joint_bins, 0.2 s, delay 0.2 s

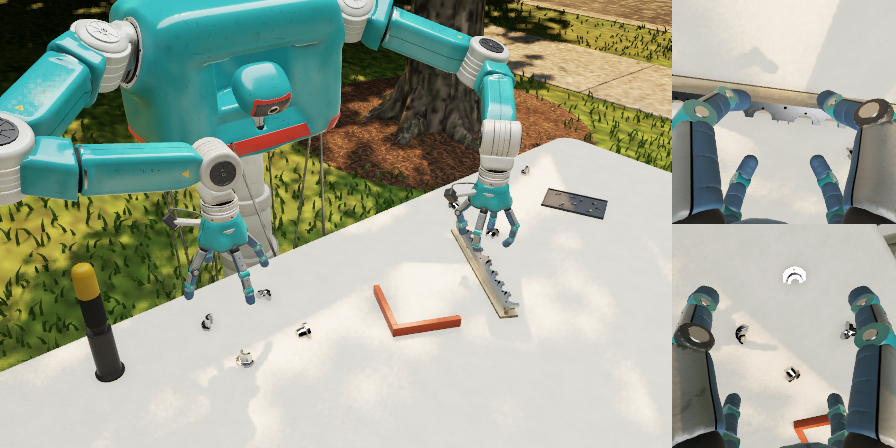R joints 64 61 -79 128 72 -79 -8, 331 -221 129, 0 0 -100, 0 100 0, 126, tips 0 -73 123, 72 0 123, 0 72 123, -72 0 123. L joints 55 53 -64 92 -107 80 -110, 478 285 88, 1 0 -100, -93 -38 -1, 76, tips 0 44 123, 45 0 123, 0 -45 123, -45 0 123. Torso joints 484. Base. Camera 1072 -571 734, -67 53 -53, 62 79 0

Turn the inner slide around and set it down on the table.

128 128 128 128 128 128 128 255 128 128 128 128 128 128 128 128 128 128 128 128 128 127 127 124 129 128 119 153 128 128 128 128 128 128 128 128 128 128 128 128 128 128 128 128
